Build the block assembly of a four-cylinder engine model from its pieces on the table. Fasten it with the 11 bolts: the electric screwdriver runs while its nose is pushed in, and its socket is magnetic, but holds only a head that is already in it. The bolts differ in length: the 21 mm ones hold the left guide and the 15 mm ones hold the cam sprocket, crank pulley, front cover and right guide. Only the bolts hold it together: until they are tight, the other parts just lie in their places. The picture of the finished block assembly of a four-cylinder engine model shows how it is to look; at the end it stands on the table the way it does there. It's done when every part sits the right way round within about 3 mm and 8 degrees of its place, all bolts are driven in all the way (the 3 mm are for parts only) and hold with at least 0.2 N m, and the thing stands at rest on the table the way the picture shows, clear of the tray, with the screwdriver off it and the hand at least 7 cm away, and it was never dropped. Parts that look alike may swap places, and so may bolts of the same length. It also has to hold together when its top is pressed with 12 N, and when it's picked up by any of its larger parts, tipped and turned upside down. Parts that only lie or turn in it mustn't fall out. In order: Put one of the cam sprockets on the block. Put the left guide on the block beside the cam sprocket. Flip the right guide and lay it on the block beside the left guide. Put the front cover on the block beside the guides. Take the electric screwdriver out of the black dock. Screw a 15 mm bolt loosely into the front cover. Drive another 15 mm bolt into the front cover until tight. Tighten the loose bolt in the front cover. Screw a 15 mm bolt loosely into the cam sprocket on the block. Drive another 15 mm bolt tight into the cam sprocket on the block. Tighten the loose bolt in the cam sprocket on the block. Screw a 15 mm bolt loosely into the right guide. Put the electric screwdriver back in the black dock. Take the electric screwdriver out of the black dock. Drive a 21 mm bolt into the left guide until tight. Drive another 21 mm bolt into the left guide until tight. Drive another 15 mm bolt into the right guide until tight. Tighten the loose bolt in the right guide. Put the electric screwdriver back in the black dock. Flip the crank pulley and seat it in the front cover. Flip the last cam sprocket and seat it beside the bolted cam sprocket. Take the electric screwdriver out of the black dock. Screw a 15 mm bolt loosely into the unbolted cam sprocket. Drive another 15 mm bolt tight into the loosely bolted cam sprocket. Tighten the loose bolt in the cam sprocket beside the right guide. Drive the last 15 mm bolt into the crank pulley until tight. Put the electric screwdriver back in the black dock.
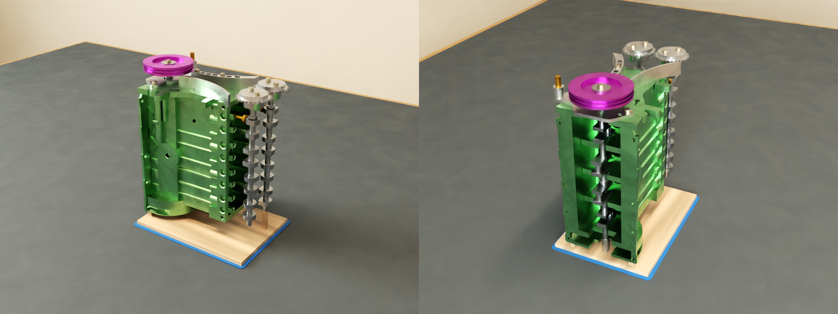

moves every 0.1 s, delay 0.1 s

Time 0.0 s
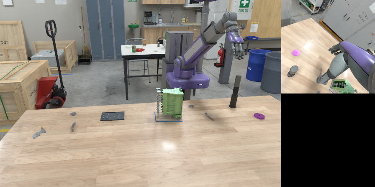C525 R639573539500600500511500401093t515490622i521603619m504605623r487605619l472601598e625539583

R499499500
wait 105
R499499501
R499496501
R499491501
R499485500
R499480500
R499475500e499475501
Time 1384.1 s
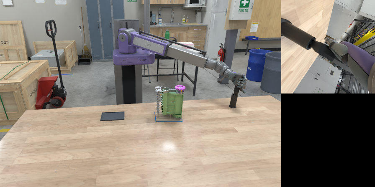C525 R656627538480530407598508482000t565596579i521543588m505534580r489531576l472539572e616600598

R496499502
hold
R496498499
R497497498
R497498498
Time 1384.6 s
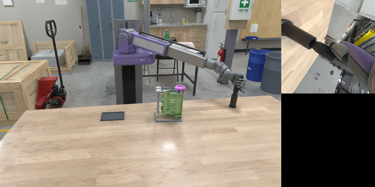C525 R655627538480530407598508482000t565596579i521543588m505534580r489531576l472539573e615600599

R499499499
R501499500
R502499500
hold
hold
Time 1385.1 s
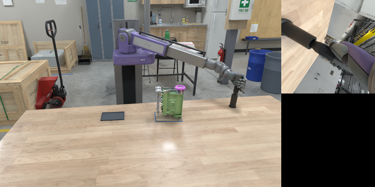C525 R656628538480530407598508482000t565596579i521543587m505534580r489531576l472539573e615600598

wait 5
R499499500
R499500500
R499501500
R499502500
R499502500
R499502499
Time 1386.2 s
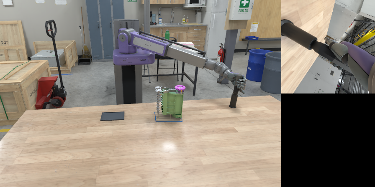C525 R655629538480530407598508482000t565596579i521543587m505534580r489531576l472539573e615601599

R499502499
hold
R499498500i500498495
R499497499
hold
R499498499
hold
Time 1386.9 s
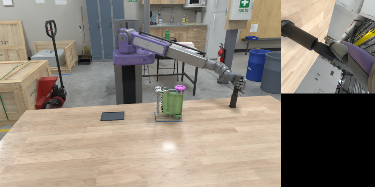C525 R655629538480530407598509482000t566596579i521543587m505534580r489531576l472539573e615601599

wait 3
R499499499i500498496m500500496r500500497l500500499
Ri500507507m500508512r500506510l500504506
Ri501528519m500533530r499530529l498518518
R499499498i501541520m500552533r497551532l495533521
Ri502535513r498541521l495532515
Ri502515504m500524506r499523507l497519506
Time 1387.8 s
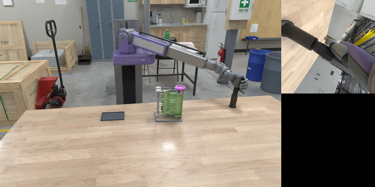C525 R656629538480530407598508482000t565595580i522575608m505573613r488568608l469563593e616601598

Ri501508501m500513501r499512501l499508501
hold
Rt499500500l500501500
hold
Rt499500500
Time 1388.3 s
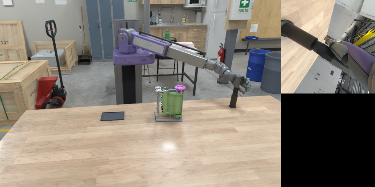C525 R656629538480530407598508482000t565596580i523588610m505592616r486587610l467577596e616601598

hold
Rt500500501
Rt500500501
hold
hold
R501498502
